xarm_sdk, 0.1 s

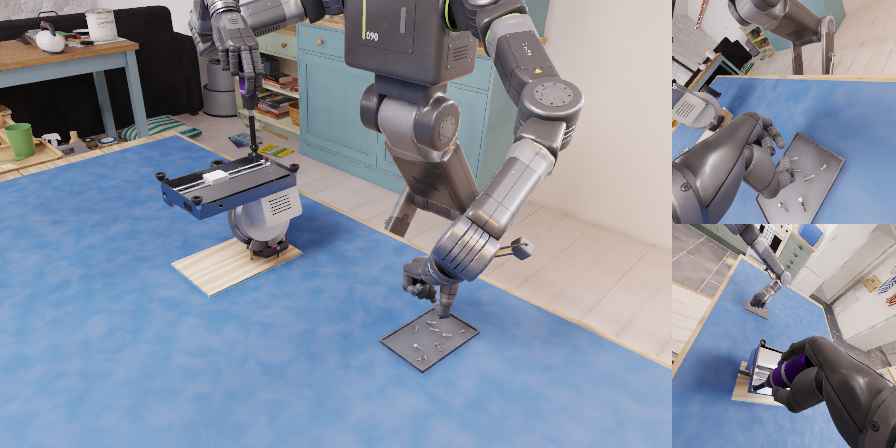R 419 -58 333, -2 2 -100, 34 94 1, 28, tips 15 27 124, 23 71 125, 5 70 125, -10 43 56, -22 42 51. L 408 419 36, -2 -3 -100, 54 84 -3, 4, tips 18 -33 106, 18 -61 108, 6 -43 74, -10 -40 66, -21 -39 60. Base. Camera 1058 834 621, -62 -62 -49, -71 70 0
right.set_servo_cartesian([419.0, -58.3, 333.0, 179.2, -1.3, 160.4])
right.set_gripper_position(248)
right.move_thumb(14.8, 27.4, 124.1)
right.move_index(23.1, 70.6, 124.7)
right.move_middle(5.3, 70.2, 125.1)
right.move_ring(-9.8, 42.7, 55.9)
right.move_little(-21.9, 41.7, 50.8)
left.set_servo_cartesian([407.5, 419.4, 35.9, -178.0, -0.2, 147.4])
left.set_gripper_position(37)
left.move_thumb(17.8, -33.0, 106.5)
left.move_index(18.1, -60.9, 108.1)
left.move_middle(5.9, -43.3, 74.0)
left.move_ring(-9.9, -40.1, 66.0)
left.move_little(-20.9, -38.6, 59.8)
base.move(0.0, 0.0, 0.0)

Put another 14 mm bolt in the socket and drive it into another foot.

right.set_servo_cartesian([417.8, -58.1, 332.1, 179.1, -1.3, 160.4])
right.set_gripper_position(117)
right.move_thumb(17.8, 58.3, 112.1)
right.move_index(22.2, 55.5, 120.5)
right.move_middle(6.1, 56.0, 119.8)
right.move_ring(-9.9, 42.2, 56.4)
right.move_little(-21.6, 41.8, 50.7)
left.set_servo_cartesian([407.6, 419.5, 35.9, -178.0, -0.2, 147.5])
left.set_gripper_position(32)
left.move_thumb(17.8, -33.4, 106.8)
left.move_index(18.0, -60.6, 108.0)
left.move_middle(5.7, -43.5, 74.2)
left.move_ring(-10.0, -40.4, 65.5)
left.move_little(-20.7, -38.6, 59.8)
base.move(0.0, -0.2, 0.0)
